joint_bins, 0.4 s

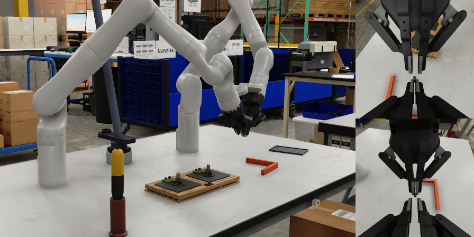R joints 42 45 0 84 -56 46 -78, 408 232 922, -18 64 -74, 97 26 -1, 11. L joints -63 34 -53 127 -18 32 105, 394 285 910, 16 -56 -81, -97 -26 0, 2. Camera 1469 -1156 1275, -69 70 -18, 71 71 1

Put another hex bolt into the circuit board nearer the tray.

128 129 128 127 128 127 128 33 128 129 128 128 128 128 128 0
